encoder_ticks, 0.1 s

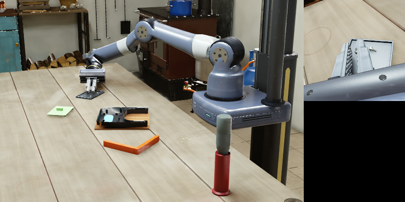R joints 54 86 26 51 106 55, 520 -353 28, 32 83 -45, 93 -37 -1, 11. Torso joints 430. Base. Camera 966 1583 604, -34 -89 -30, -94 35 -1
2665,3023,2344,2629,3259,2672,11,430,0,0,2048

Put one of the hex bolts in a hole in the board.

2663,3031,2339,2628,3258,2670,11,430,0,0,2048
